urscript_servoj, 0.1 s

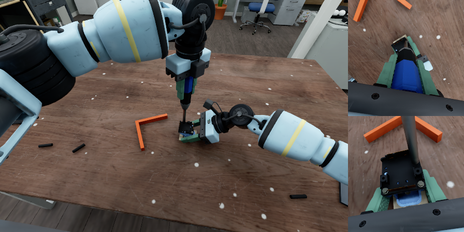R joints 94 27 -83 79 -64 42 -63, 557 15 776, 0 82 -57, 100 0 0, 52. L joints 124 9 -83 70 -89 99 -73, 578 26 956, 0 0 -100, 72 -69 0, 33. Torso joints 358. Base. Head 8 48. Camera 208 11 1257, 66 9 -74, 14 -99 0
servoj([1.6480, 0.4763, -1.4519, 1.3851, -1.1165, 0.7412, -1.0930]) # right
rq_move(136) # right
servoj([2.1719, 0.1610, -1.4415, 1.2226, -1.5591, 1.7278, -1.2715]) # left
rq_move(179) # left
set_torso([0.358])
set_base([0.000, 0.000, 0.0000])
set_head([0.1381, 0.8390])

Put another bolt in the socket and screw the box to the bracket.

servoj([1.6490, 0.4762, -1.4520, 1.3855, -1.1164, 0.7424, -1.0943]) # right
rq_move(159) # right
servoj([2.1706, 0.1657, -1.4416, 1.2283, -1.5587, 1.7260, -1.2703]) # left
rq_move(255) # left
